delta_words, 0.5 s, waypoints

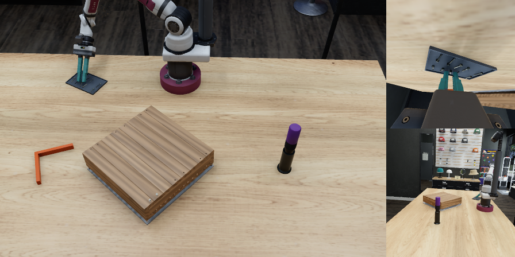R -475 1058 1238, -13 71 -69, 98 0 -18, 10. Camera 1080, -1 74 67, 100 1 0

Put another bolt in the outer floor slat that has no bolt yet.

R down 4 tipaway 0 close 10
